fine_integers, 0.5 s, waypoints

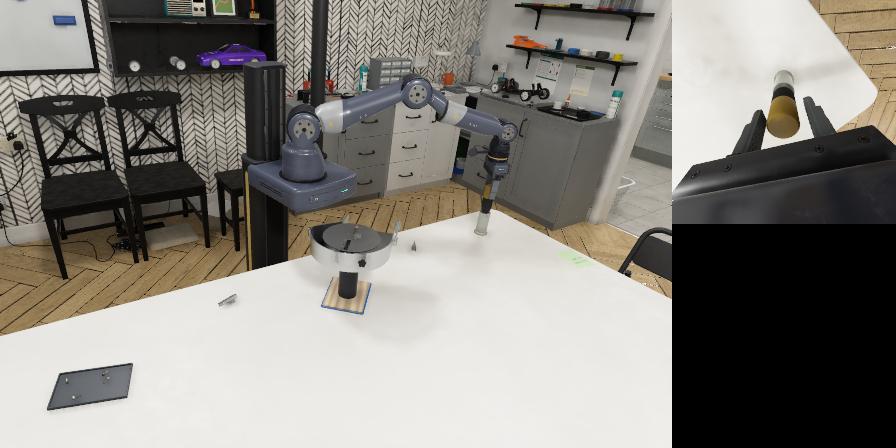R 475 515 162, 0 -1 -100, -74 68 0, 52. Base. Camera 1184 -895 776, -64 61 -46, 67 74 5
47533,51549,16244,12591,-28724,80,5219,0,0,0

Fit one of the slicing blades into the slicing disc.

46946,49860,22373,12590,-28718,82,2719,0,0,0
